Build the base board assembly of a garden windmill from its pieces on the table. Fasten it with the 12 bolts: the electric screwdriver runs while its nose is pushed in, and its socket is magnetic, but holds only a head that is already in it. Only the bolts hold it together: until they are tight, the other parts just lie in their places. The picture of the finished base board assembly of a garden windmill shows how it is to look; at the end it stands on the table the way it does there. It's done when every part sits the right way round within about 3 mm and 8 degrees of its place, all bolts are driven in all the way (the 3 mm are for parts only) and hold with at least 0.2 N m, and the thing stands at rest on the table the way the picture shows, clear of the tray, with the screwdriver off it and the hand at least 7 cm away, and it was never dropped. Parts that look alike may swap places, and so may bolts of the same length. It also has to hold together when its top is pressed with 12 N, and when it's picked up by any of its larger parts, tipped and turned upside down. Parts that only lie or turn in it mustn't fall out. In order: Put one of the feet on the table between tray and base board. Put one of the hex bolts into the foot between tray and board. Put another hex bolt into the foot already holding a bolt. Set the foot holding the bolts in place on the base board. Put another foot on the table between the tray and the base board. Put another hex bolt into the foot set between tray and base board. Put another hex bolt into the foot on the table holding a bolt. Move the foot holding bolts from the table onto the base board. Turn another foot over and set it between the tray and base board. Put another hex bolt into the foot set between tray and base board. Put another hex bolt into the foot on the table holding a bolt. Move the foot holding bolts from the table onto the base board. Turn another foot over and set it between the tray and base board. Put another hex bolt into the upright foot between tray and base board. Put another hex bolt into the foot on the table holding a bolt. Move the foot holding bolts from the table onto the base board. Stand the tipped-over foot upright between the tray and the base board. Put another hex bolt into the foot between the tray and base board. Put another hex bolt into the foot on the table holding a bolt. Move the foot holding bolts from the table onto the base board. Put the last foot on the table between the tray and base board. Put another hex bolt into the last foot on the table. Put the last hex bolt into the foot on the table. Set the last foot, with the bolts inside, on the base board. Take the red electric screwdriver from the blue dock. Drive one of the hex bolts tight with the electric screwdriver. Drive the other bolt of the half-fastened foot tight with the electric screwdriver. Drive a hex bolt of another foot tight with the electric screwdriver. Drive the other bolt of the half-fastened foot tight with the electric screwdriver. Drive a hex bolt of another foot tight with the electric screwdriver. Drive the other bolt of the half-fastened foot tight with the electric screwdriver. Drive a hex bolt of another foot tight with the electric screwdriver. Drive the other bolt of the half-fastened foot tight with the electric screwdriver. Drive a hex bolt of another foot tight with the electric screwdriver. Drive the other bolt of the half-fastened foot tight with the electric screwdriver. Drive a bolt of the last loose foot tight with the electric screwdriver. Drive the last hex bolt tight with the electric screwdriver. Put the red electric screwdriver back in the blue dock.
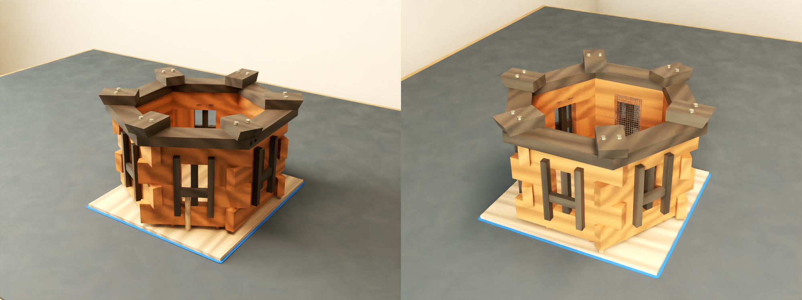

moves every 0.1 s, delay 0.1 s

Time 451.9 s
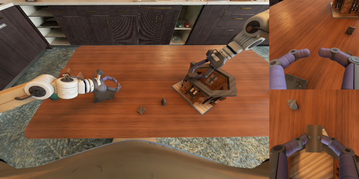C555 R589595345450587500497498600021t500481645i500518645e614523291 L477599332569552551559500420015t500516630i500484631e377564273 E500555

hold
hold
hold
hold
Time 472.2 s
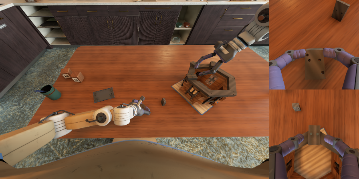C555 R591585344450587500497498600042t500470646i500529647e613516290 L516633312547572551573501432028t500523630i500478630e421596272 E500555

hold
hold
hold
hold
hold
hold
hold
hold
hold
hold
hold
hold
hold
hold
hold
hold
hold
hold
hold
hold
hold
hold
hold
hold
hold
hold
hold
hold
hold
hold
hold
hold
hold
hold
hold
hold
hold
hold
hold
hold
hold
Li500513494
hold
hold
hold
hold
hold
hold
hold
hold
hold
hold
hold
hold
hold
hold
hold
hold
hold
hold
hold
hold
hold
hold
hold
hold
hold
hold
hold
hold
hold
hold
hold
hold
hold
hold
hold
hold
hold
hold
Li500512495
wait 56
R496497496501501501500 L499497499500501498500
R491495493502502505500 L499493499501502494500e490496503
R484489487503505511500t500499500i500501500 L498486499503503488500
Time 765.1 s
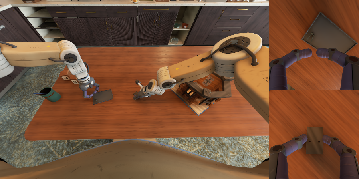C555 R506636335465586536569498572027t500479645i500522646e573539306 L432630329496600492563508577007t500512630i500489631e403535300 E500555

L500517499496524504500
L499519499497515503500
L499518498499507502500
L500514498
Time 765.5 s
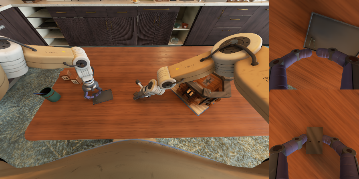C555 R506637335465586536569498572027t500479645i500522646e573539306 L431638329489599489580515559007t500512630i500489631e410538303 E500555

L501507498
hold
L500499499
hold
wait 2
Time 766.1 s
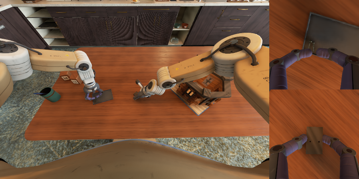C555 R506637335465586536569498572027t500479645i500522646e573539306 L431640329489599490580515559007t500512630i500489631e410540303 E500555

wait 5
R500500499
R500504499
R500508498
R501511499500500499500
R501510499
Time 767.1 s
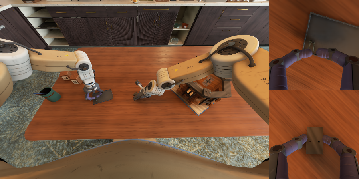C555 R506640335465587536569498572027t500479645i500522646e572541306 L431640329489599490580515559007t500512630i500489631e410540303 E500555

R501509498
R501505499
R501502499
hold
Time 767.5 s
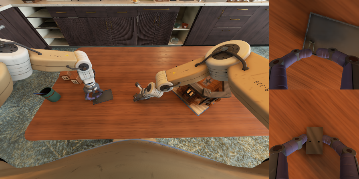C555 R506643335466587536569498572027t500479645i500522646e571544305 L431640329489599490580515559007t500512630i500489631e410540303 E500555

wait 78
L501500497500501500500
L501502496
L501503495
L502503495500500499500
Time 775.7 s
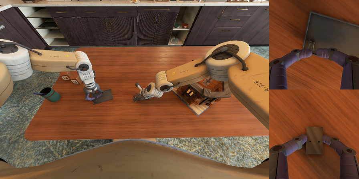C555 R506643335466587536569498572027t500479645i500522646e572544305 L431642328489599490580515558007t500512630i500489631e410540303 E500555

L502503495
L501503496501501499500
L501503496
L501503496
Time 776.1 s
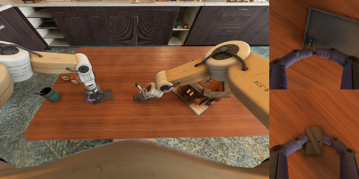C555 R506643335465587536569498572027t500479645i500522646e572544305 L432643327491599491581513558007t500512630i500489631e409542302 E500555

L502503495
L501504496
L501504497
L500504498
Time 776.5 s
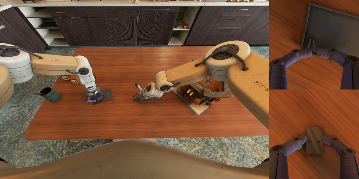C555 R506643335466587536569498572027t500479645i500522646e572544305 L432645326490599491581513557007t500512630i500489631e409543302 E500555

L501504498
L500505499
L500505499
L500504499
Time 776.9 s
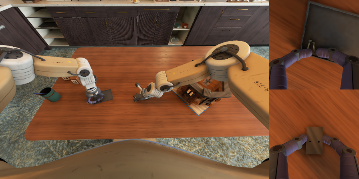C555 R506643335465587536569498572027t500479645i500522646e571544305 L432648326491599491581513558006t500511630i500489630e409545302 E500555

R501499499 L500498498
hold
hold
hold
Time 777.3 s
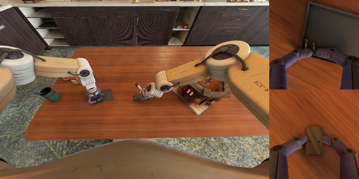C555 R506643335465587536569498572027t500479645i500522646e572544305 L432648325491599491581513558006t500512630i500489631e409544302 E500555

hold
hold
hold
Lt500496500i500505500
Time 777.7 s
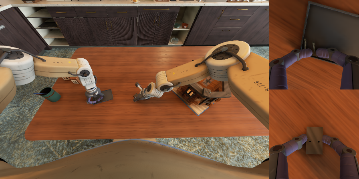C555 R506643335465587536569498572027t500479645i500522646e572544305 L432648325491599491581513557006t500512630i500489631e409544302 E500555

hold
Lt500496500i500506499
Lt500496500
L501499499t500499499i500503498
